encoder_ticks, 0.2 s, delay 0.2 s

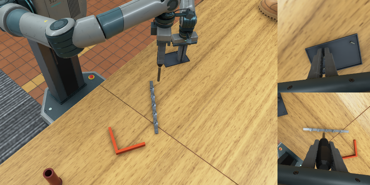R joints 105 5 -85 68 -78 101 26, 659 39 313, 0 0 -100, 62 -79 0, 28. L joints 100 53 -122 103 -89 66 9, 581 362 15, 0 0 -100, -62 -78 0, 7. Torso joints 631. Base. Camera 1058 -569 1020, -39 47 -79, 76 65 0
3247,2108,1078,2823,1158,3197,2349,28,3184,2653,661,3217,1033,2795,2153,7,631,0,0,2048

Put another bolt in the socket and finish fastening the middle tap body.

3247,2107,1078,2821,1159,3198,2348,19,3183,2653,661,3215,1035,2795,2151,0,631,0,0,2048
